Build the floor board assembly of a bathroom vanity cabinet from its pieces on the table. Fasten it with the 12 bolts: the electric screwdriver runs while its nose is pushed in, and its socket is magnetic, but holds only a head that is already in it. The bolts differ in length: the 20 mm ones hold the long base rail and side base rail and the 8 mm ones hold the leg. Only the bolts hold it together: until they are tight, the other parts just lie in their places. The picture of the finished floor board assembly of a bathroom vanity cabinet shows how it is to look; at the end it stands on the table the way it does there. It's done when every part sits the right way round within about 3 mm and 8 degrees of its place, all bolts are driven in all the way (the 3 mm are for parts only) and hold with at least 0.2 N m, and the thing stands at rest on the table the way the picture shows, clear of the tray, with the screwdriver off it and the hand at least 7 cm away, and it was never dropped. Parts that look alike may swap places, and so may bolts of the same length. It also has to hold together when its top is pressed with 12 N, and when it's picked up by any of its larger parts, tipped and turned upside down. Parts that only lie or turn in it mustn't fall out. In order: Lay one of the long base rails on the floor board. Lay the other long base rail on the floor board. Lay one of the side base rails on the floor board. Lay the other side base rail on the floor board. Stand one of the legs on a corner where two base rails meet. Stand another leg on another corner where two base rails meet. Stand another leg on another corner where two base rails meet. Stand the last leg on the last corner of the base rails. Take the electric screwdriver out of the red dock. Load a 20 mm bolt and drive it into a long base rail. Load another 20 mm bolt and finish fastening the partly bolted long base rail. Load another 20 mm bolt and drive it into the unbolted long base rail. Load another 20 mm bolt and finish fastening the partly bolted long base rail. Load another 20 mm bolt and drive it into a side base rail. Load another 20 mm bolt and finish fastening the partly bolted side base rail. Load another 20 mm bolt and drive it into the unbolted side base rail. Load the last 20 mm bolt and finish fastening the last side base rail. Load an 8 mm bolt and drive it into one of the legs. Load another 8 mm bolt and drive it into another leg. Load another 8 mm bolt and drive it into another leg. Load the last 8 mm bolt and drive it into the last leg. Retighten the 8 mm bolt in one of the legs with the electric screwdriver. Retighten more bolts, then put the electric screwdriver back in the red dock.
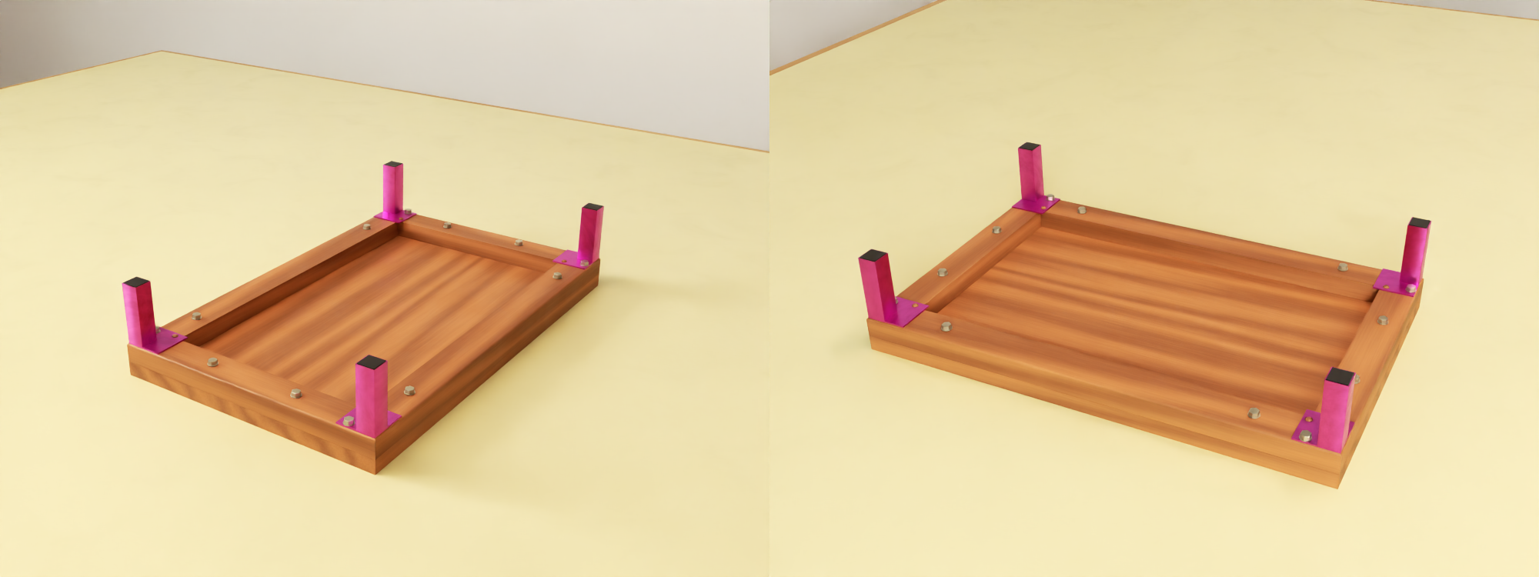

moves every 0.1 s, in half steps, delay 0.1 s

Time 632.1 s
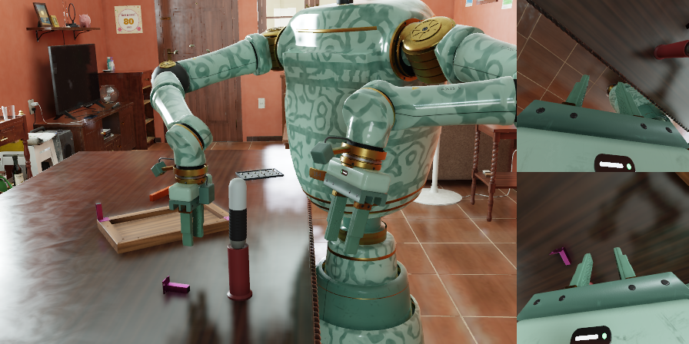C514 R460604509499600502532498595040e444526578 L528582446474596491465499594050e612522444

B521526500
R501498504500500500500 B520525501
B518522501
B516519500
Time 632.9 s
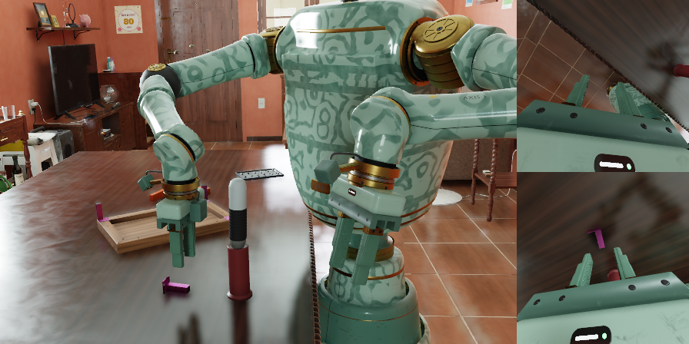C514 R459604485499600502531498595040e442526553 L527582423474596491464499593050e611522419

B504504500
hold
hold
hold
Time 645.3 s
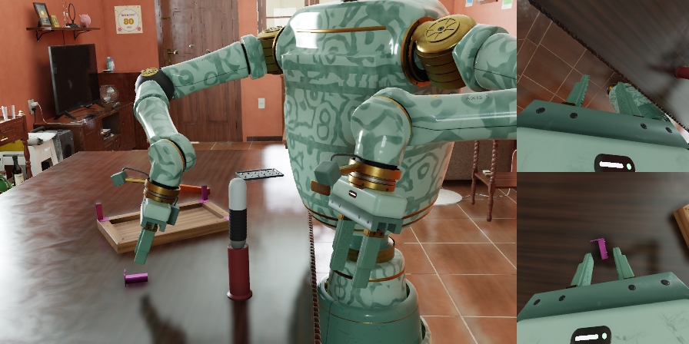C514 R435607499461592493480499598037e436529568 L527582421474596491464499593050e610522416

R501476501491500538500
R501484501495500527500
R500492500498500515500
R500498500500500506505
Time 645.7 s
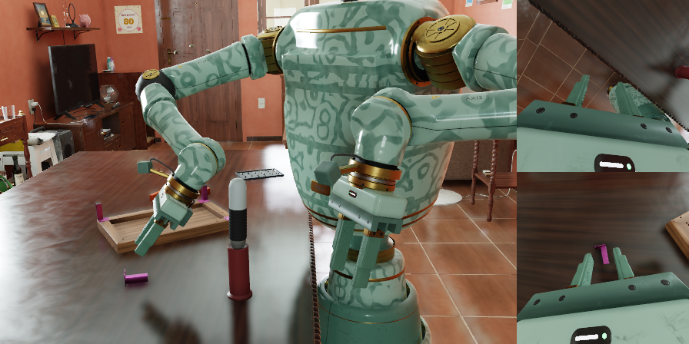C514 R435603499439579488480499598037e437530565 L527582421474596491464499593050e610522416

hold
R501500501500500500497
hold
hold
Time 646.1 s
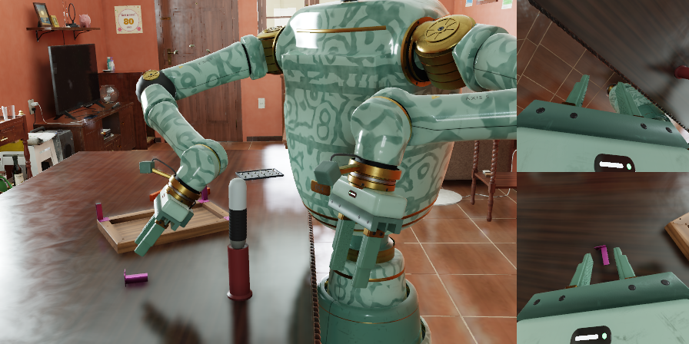C514 R435603499438578488480499598039e437530564 L527582421474596491464499593050e610522416

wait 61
R500500500500500500497
R500510500
R500522500500502500494
R501538499
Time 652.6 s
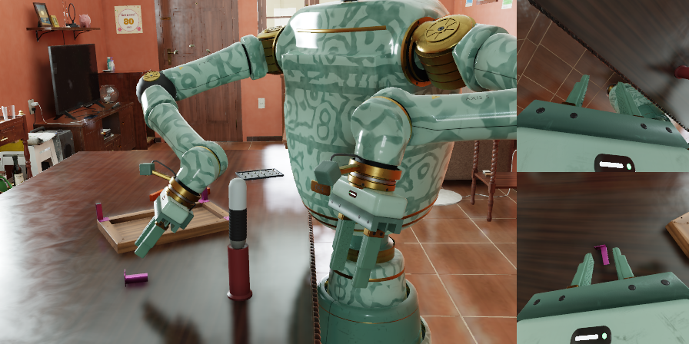C514 R435604499438578489480499598030e438531564 L527582421474596491464499593050e610522416

R503548500
R503548500
R501540501
R504528502
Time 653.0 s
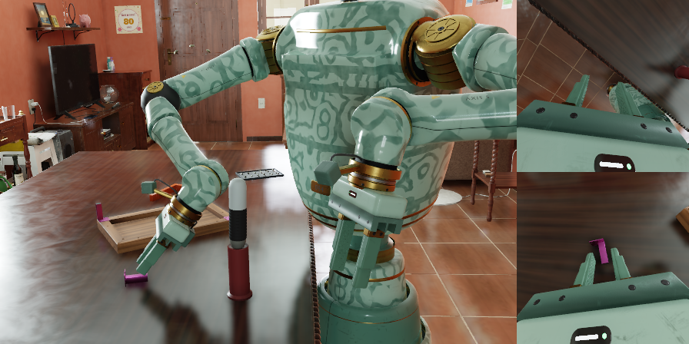C514 R435614498438578489481498598030e440537563 L527582421474596491464499593050e610522416

R503516500499498499503
R501508501
R499502501500500500496
hold
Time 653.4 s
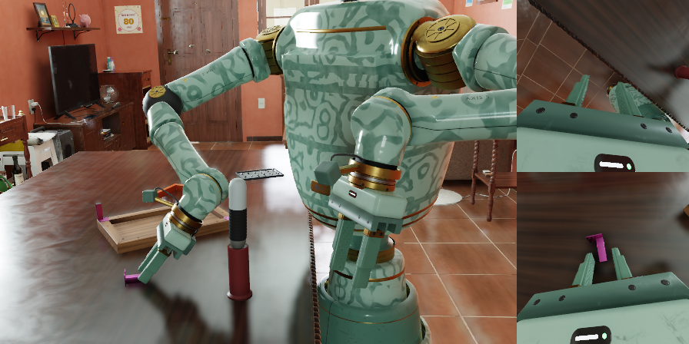C514 R435618499439578489480499598030e441539562 L527582421474596491464499593050e610522416

hold
R501498501500500500471
hold
hold
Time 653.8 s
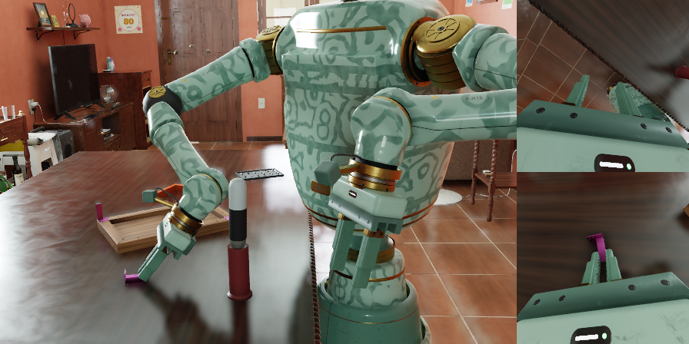C514 R435618499439578489481499598012e441539562 L527582421474596491464499593050e610522416

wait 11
R500494500
R501486499
R500474500
R499464501499502499500
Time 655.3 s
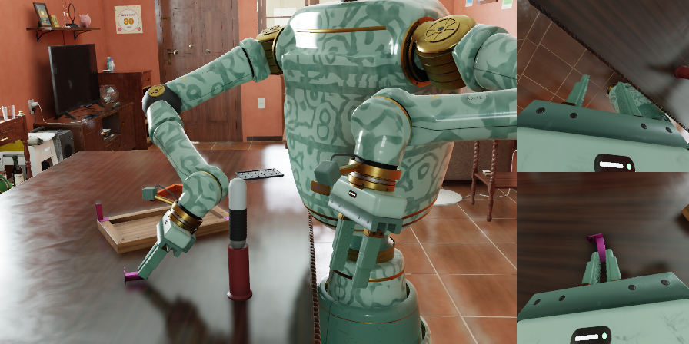C514 R435615499438578489481499598012e440538563 L527582421474596491464499593050e610522416

R498460504492508497500
R495458510487516495500e486476518
R492466515479524492500
R489476521471530489500
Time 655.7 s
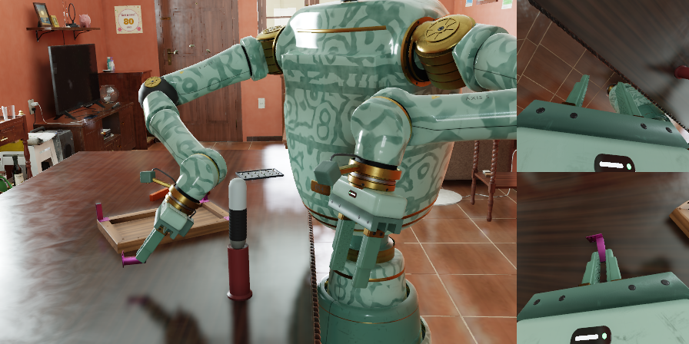C514 R434607500440579488489507599012e438534565 L527582421474596491464499593050e610522416

R489486524465536486500
R489488524462538486500
R489488524462540486500
R488490525462540486500
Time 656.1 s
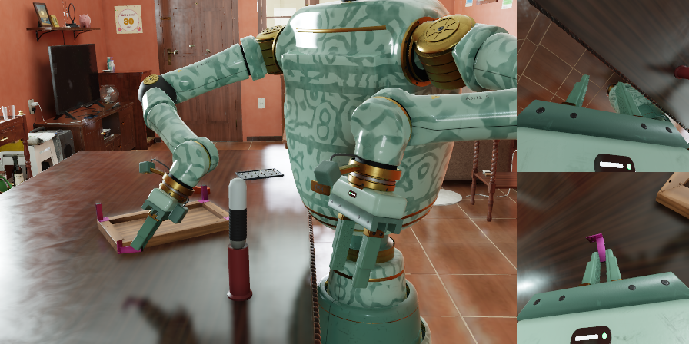C514 R432604505444581483518532593012e436534576 L527582421474596491464499593050e610521416

R488490525462540486500
R489490526462540486500
R489490526462540486500
R486490526462540486500
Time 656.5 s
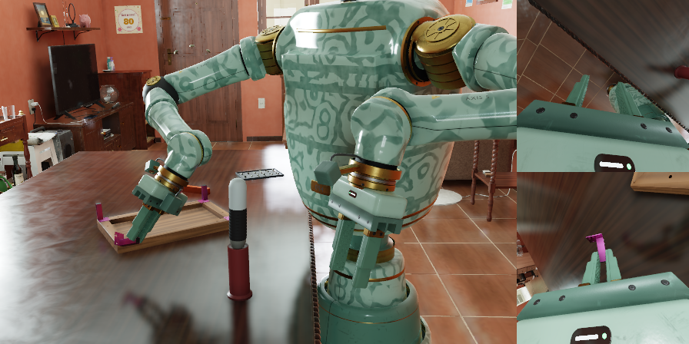C514 R429601510446581476549552570012e436535587 L527582421474596491464499593050e610521416

R485490525461538487500e504500548
R488490525461540487500
R488488525462540486500
R488488525462540486500
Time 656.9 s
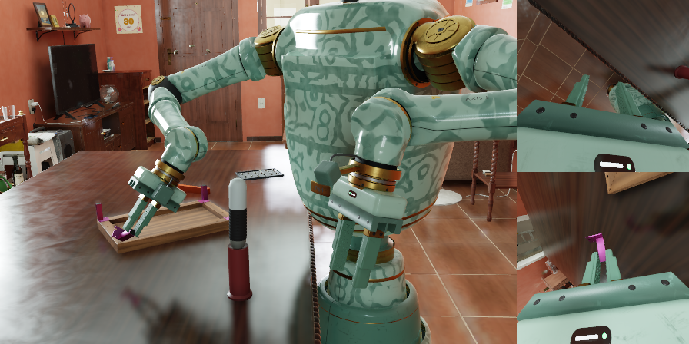C514 R426599516446579470571562535012e437536598 L527582421474596491464499593050e610522416

R486488526462540486500
R486488526462540486500
R486488526461540484500
R486490526461538487500
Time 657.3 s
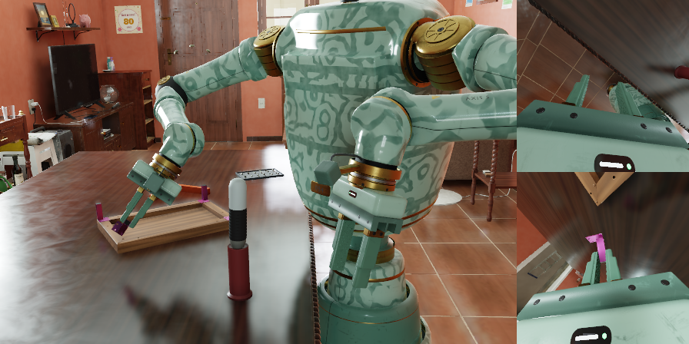C514 R423597522445575464582557493012e440537608 L527582421474596491464499593050e610522416

R487490528461538487500
R487488528462540486500
R485488528462540486500
R483488526462540486500e514490530
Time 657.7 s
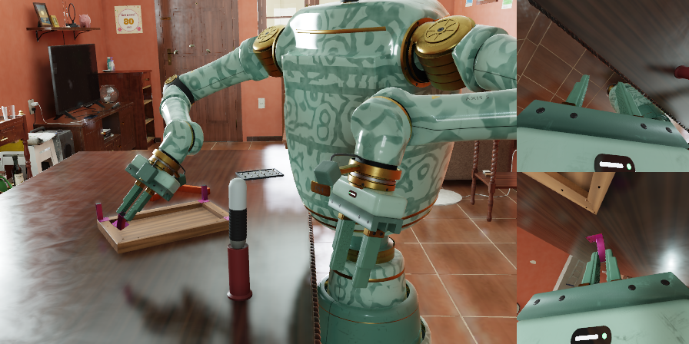C514 R420595528440570461579541454012e443537617 L527582421474596491464499593050e610522416

R483486526461540487500
R486488526462540486500
R488494525465536486500
R489500521468532489500
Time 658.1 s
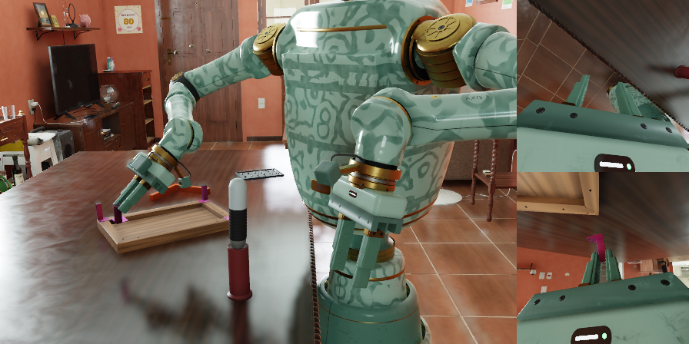C514 R416593534436565460563515423012e447536623 L527582421474596491464499593050e610521416

R492510515476524492500
R494518511485516495500
R497518506492508497500
R500516503
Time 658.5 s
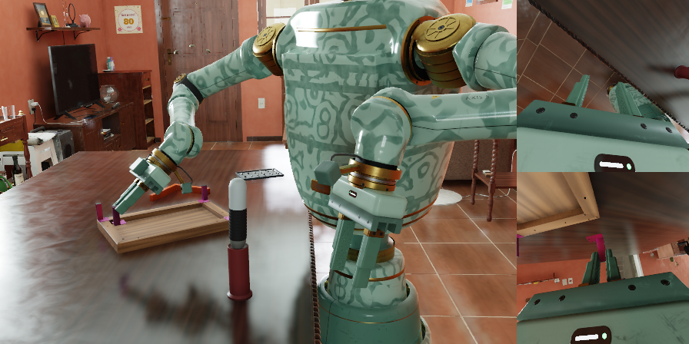C514 R415595537433563461549499413012e449537626 L527582421474596491464499593050e610521416

R500510500
hold
hold
hold
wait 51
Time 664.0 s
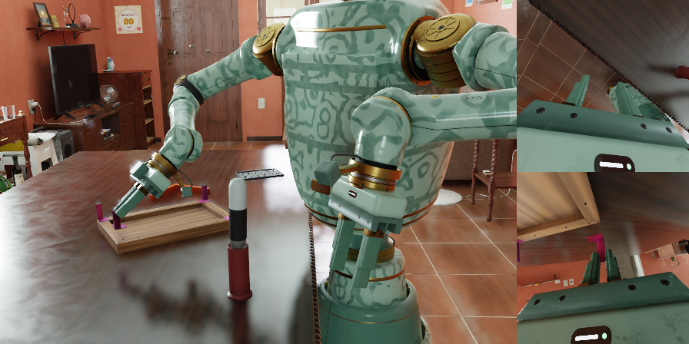C514 R414597537433563461549499413012e449538626 L527582421474596491464499593050e610521416

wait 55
R501500501
R501508501
R501516501
R501526501
R501530501
